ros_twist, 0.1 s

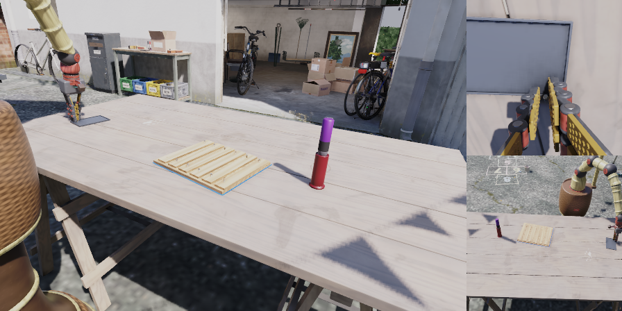R 615 341 25, 2 15 -99, -99 14 0, 12. Base. Camera -214 -897 437, 82 40 -41, 45 -89 4

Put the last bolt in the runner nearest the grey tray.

twist: {linear: {x: 0.001, y: 0.001, z: 0.013}, angular: {x: 0.00, y: 0.00, z: 0.00}}
gripper: {position: 0.012}
cmd_vel: {linear: {x: 0.000, y: 0.000}, angular: {z: 0.00}}
